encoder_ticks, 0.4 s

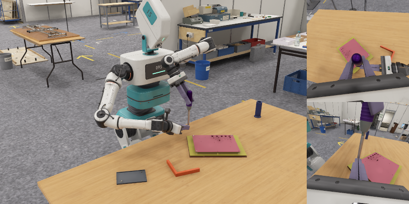R joints 41 44 -55 95 -59 58 -76, 430 -28 114, -8 92 -38, 100 9 0, 1. L joints 118 3 -96 106 -95 96 -61, 436 -13 277, 55 18 -82, 31 -95 0, 32. Torso joints 331. Base. Camera 1537 -1152 925, -72 57 -38, 63 78 -2
2511,2553,1425,3132,1372,2703,1188,1,3389,2077,955,3254,967,3137,1353,32,331,0,0,2048

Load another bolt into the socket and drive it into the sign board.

2509,2553,1427,3128,1374,2705,1183,0,3372,2190,973,3370,897,3027,1149,0,331,0,0,2048
